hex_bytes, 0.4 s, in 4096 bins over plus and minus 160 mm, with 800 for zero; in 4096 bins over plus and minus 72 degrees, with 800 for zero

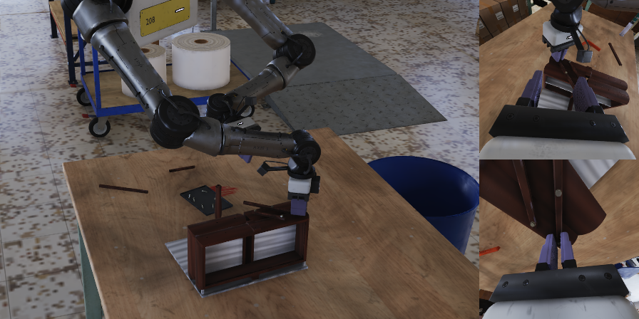R 174 995 1637, 0 100 0, 18 0 98, 10. L 67 900 1765, 60 36 -71, -76 0 -65, 54. Base. Camera 1174, 1 46 89, 100 -2 0

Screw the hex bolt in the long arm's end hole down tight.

8098077FF7FF7FB252E4E8008008008008008006C4800800800
